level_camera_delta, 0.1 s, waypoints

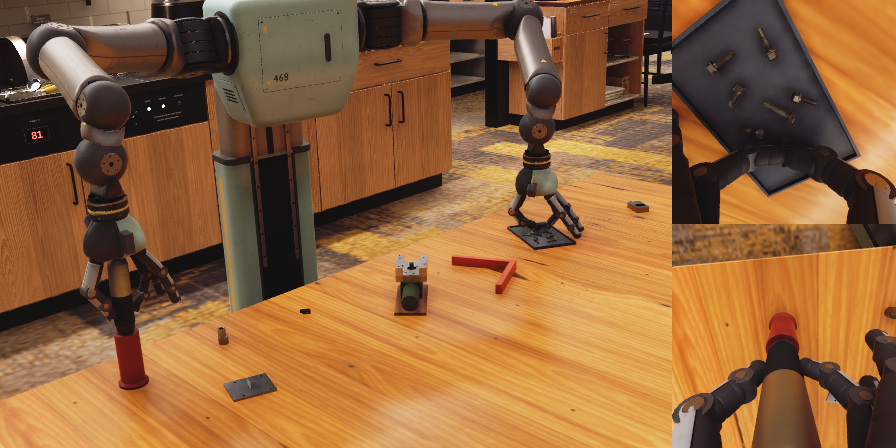R -364 525 1224, 0 100 0, 76 0 65, 25, tips 0 -23 144, 23 78 145, 0 20 146, -23 78 145. L 412 654 1827, 1 100 0, -92 1 40, 0, tips 0 9 128, 23 -93 137, 0 -6 130, -23 -92 137. Base. Camera 660, -2 32 95, 100 6 0

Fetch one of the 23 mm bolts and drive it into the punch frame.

R501499500501500500486t500529487i500500500m500460477r500501500 L499489500500500501500t500497499i500503502m500504498r500509505 B500501500
